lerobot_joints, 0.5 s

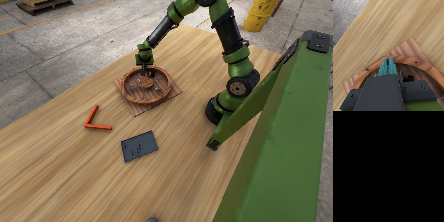R joints 6 40 21 100 -86 42 102, 539 8 55, 49 -31 -82, -66 -74 -11, 6. Camera 23 444 534, 34 -44 -83, -79 -61 0
{"j1.pos": 6.4, "j2.pos": 39.5, "j3.pos": 21.3, "j4.pos": 100.5, "j5.pos": -85.8, "j6.pos": 42.0, "j7.pos": 101.6, "grip.pos": 6}

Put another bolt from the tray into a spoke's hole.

{"j1.pos": 6.2, "j2.pos": 39.7, "j3.pos": 21.1, "j4.pos": 100.5, "j5.pos": -86.1, "j6.pos": 41.8, "j7.pos": 102.1, "grip.pos": 22}
